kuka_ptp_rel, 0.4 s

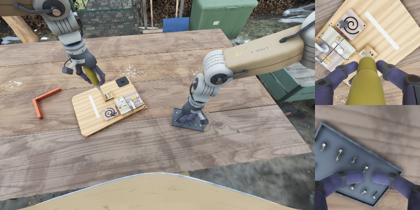R joints 98 11 -128 96 -47 5 66, 364 -127 17, -4 11 -99, -31 94 12, 11, tips 0 -14 129, 0 14 130. L joints 114 19 -127 78 -67 27 46, 472 257 162, -1 1 -100, 19 98 0, 26, tips 0 21 147, 0 -21 147. Torso joints 474. Base. Head 0 57. Camera 94 0 569, 54 0 -84, 0 -100 0

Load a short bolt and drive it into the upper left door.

R: PTP_REL {A1 -0.32, A2 0.03, A3 -0.15, A4 -0.21, A5 0.16, A6 -0.18, A7 -0.23}
R: GRIP(11.1)
L: PTP_REL {A1 0.02, A2 0.10, A3 -0.01, A4 0.07, A5 0.00, A6 -0.03, A7 -0.04}
L: GRIP(7.0)
L: SET_thumb({thumb_x 0.0, thumb_y -32.3, thumb_z -17.0})
L: SET_index({index_x 0.0, index_y 41.5, index_z -27.6})
